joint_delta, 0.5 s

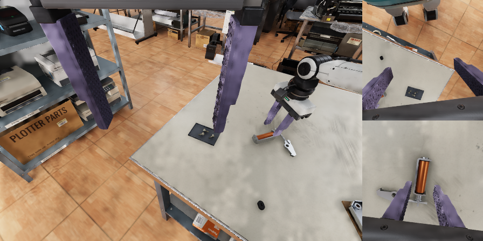R joints 89 35 -107 54 101 -70 -92, 621 -322 828, 9 4 -100, 94 34 10, 46. L joints 119 17 -71 101 -55 109 -85, 304 35 1167, 0 0 -100, 0 100 0, 128. Torso joints 342. Base. Camera 151 3 1314, 71 3 -70, 4 -100 0

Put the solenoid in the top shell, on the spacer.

R492498500496496508500503 B500500500
